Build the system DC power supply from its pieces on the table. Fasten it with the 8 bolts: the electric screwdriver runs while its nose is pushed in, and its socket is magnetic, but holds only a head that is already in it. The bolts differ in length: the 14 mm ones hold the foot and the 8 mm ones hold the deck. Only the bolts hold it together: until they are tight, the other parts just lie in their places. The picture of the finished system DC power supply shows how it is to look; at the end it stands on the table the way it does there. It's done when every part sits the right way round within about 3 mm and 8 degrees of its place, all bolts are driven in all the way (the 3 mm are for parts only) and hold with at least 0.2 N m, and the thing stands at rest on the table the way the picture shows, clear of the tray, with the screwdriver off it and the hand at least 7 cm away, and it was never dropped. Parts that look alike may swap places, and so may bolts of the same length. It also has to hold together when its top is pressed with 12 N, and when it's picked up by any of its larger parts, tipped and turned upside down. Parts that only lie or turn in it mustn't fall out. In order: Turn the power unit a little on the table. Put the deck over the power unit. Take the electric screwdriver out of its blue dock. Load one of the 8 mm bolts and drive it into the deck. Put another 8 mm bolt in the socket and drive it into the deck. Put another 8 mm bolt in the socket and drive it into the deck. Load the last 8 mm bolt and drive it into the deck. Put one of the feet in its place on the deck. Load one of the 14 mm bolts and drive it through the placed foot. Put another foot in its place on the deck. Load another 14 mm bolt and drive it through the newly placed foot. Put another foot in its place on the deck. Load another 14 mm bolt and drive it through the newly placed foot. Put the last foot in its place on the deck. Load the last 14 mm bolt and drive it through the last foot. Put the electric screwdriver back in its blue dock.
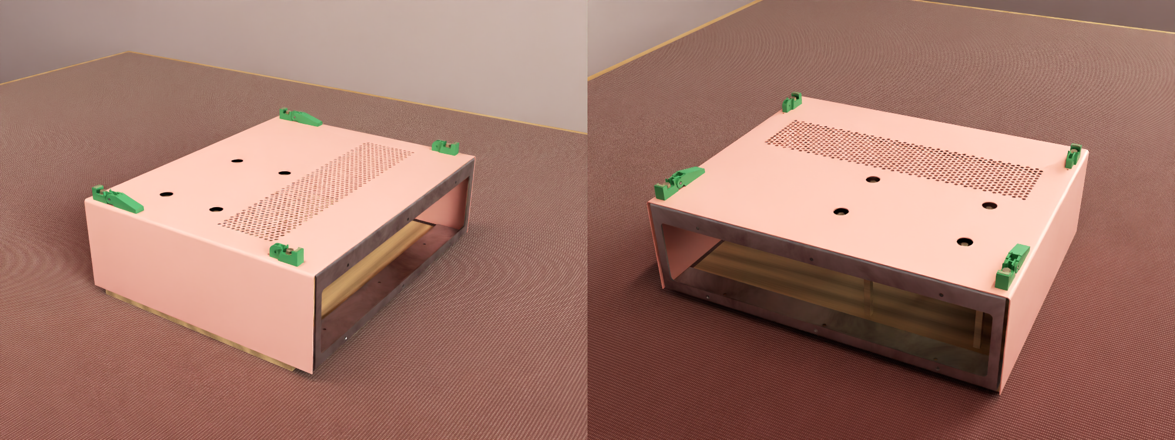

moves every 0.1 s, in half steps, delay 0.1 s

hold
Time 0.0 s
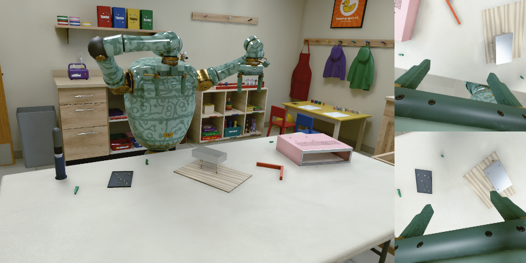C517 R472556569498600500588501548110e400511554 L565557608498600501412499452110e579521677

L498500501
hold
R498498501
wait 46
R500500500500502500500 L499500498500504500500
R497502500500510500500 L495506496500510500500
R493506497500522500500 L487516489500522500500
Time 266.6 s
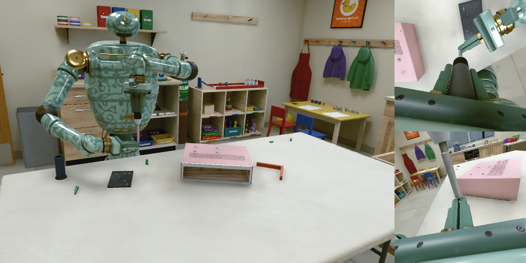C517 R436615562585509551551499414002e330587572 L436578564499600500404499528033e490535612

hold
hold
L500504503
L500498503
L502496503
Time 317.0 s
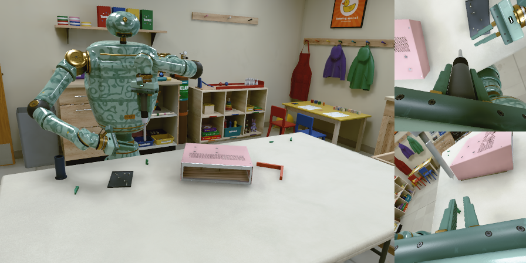C517 R430619558581535546533537413016e323577564 L447577567499600500404499528033e500535618

R490522497524526557495 L587506531
R490524497522530558500 L587506531
R492524496520534558500 L584504530e549516554
R492522496517536554500 L581506530
R492522496516540553500 L580508531
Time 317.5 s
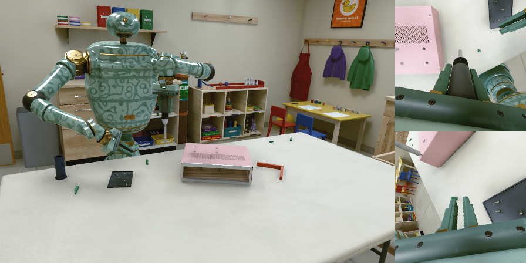C517 R427626557566565536485560421012e326567557 L470579575499600501404499528033e515539633

R491524494513544552500 L581510533
R489522495510546552497 L582510534
R489522495508546549500 L581510530
R488522494504548546500 L579508527e523516552
R488522494501552546500 L565510525
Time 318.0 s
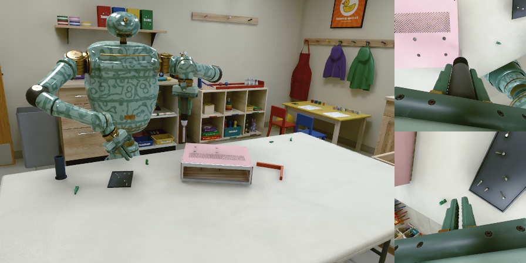C517 R425632556543587522432548445008e336561552 L492582583499600501404499528033e524542648

R491518494497554544500 L550510521
R491518494495554541500 L532510514
R489518495494554539500 L516508505
R489518495490550534500 L506502501
R490518497490542527500
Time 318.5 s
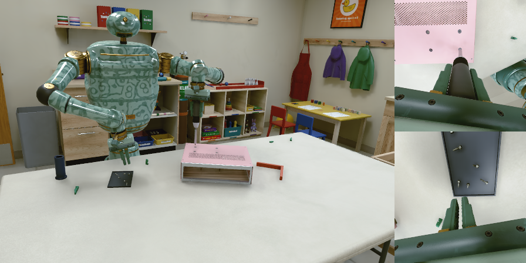C517 R422637555514599505402515486008e349559551 L502585586500600501404499528033e526545654

R494518499491530519500
R496520501495518514500
R497516502497508507500
R498510501
R498506501
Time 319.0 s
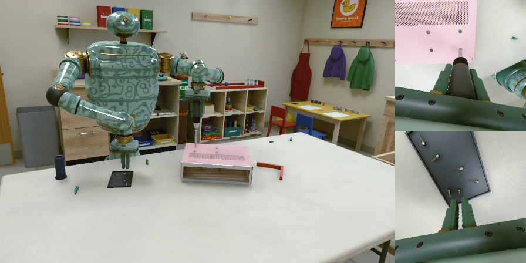C517 R421641554501600498400502506008e354561552 L502585586499600501404499528033e526545654

R500502500500500500500
hold
hold
hold
hold
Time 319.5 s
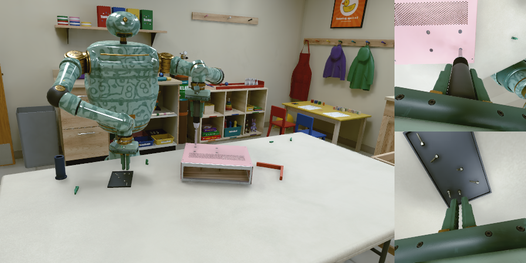C517 R421642554501600498400502506008e355561552 L502585586499600501404499528033e526545654

hold
hold
hold
hold
hold
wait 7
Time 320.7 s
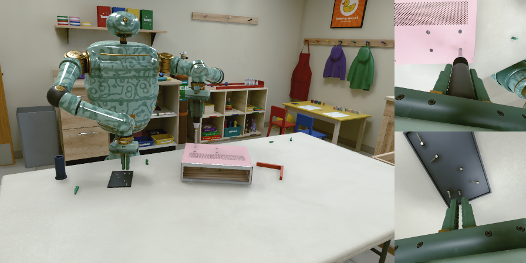C517 R421642554501600498400502506008e355561552 L502585586499600501404499528033e526545654

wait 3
L498498501
L498500501
L498504501
L498508501
L498508501
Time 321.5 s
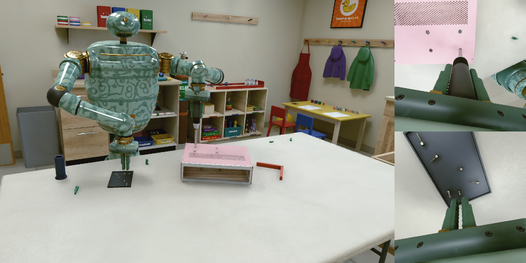C517 R421642554501600498400502506008e355561552 L502587586499600501404499528033e525546654

L498508501
L500506503
L498504504
L498500501
L498500501
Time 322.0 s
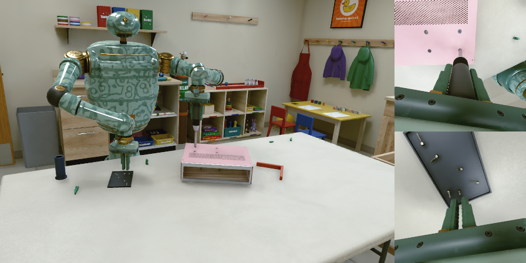C517 R421642554501600498400502506008e355561552 L501589587500600501404499528033e525547654

L500500500
hold
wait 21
L500498500
hold
L502498499
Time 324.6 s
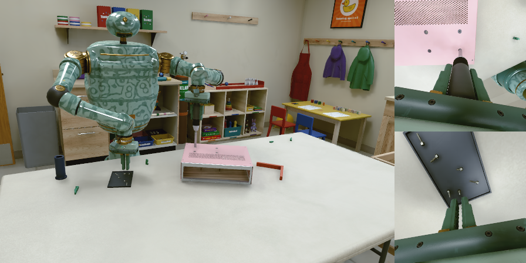C517 R421642554501600498400502506008e355561552 L501589587499600501404499528033e525547654

L503498500
hold
hold
L498498501
hold
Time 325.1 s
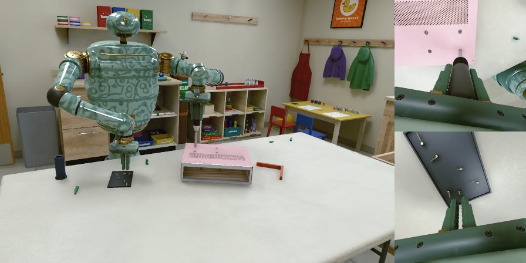C517 R421642554501600498400502506008e355561552 L502589586499600501404499528033e525547654

hold
hold
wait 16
L498500501
L498502501
L498504501
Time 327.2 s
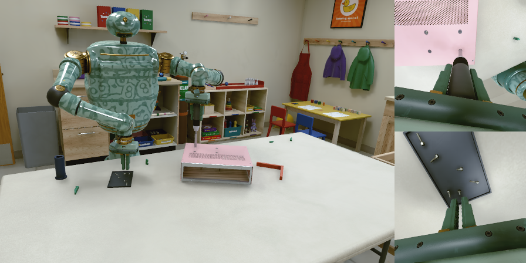C517 R421642554501600498400502506008e355561552 L502590586499600501404499528033e525547654

L500504500
L500504500
L500506500
hold
hold
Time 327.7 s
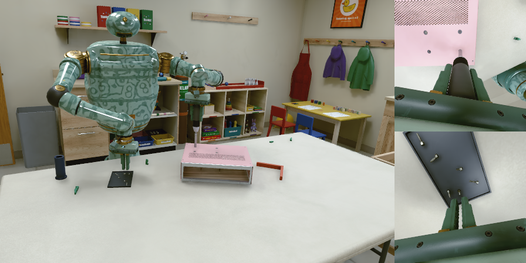C517 R421642554501600498400502506008e355561552 L502590586499600501404499528033e525548654

L500506503
hold
hold
hold
L500506500
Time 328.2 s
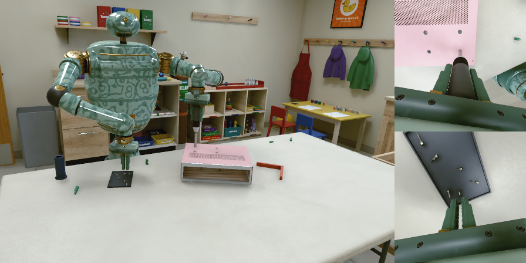C517 R421642554501600498400502506008e355561552 L502590587499600501404499528033e525548654

hold
hold
hold
hold
hold
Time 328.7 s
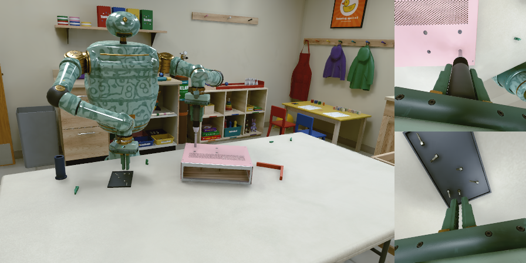C517 R421642554501600498400502506008e355561552 L502591586499600501404499528033e525548654

hold
hold
hold
Le510460503
L500506500
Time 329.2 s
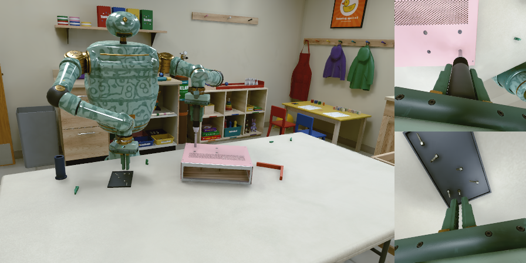C517 R421642554501600498400502506008e355561552 L501591586500600501404499528033e526545654

hold
L500506500
L501506502
hold
hold
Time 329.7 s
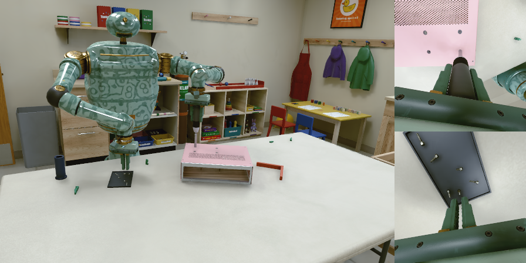C517 R421642554501600498400502506008e355561552 L502591586499600501404499528033e526543655

L500506500
hold
hold
L500506503
hold
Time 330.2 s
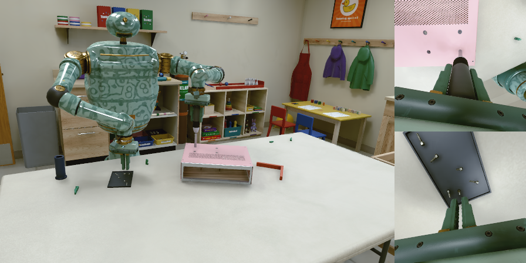C517 R421642554501600498400502506008e355561552 L502591586499600501404499528033e526543655

L500506500
L500506500
hold
hold
L501506502
